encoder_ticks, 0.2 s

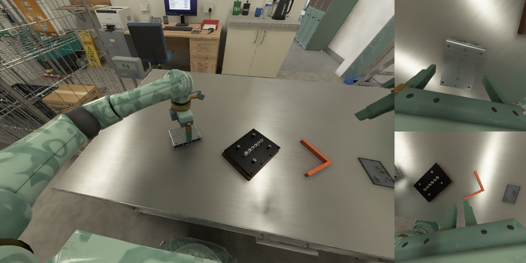R joints 127 70 -93 109 140 -116 59, 487 -348 293, 20 8 -98, 35 -94 0, 17. L joints 80 27 -69 91 113 -124 44, 542 133 82, 0 1 -100, -85 -53 0, 110. Torso joints 236. Base. Head 10 50. Camera 187 13 505, 63 11 -77, 17 -98 0
3498,2841,987,3293,3636,728,2722,17,2959,2359,1258,3083,3339,636,2547,110,236,0,0,2048,2161,2616

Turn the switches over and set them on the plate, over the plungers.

3498,2841,987,3293,3636,728,2722,17,2924,2358,1266,3079,3286,666,2517,110,236,0,0,2048,2161,2616
